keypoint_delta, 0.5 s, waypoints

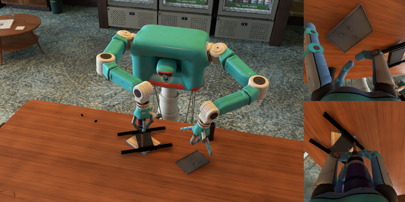R -36 984 1154, -1 100 -1, -98 -2 -20, 22, tips 0 -15 122, 18 0 122, 0 20 122, -18 0 122. L 222 1056 1122, -21 98 6, -71 -11 -69, 10, tips 0 12 111, 96 0 109, 0 -12 111, -96 0 109. Base. Camera 1156, 0 58 81, 100 -1 0

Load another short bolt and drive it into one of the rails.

R500499500485499497515500503t500519489i462508466m501459461r534509474 L499500486538508481512501506t500502500i501500500m500499500r500500500 B500500500
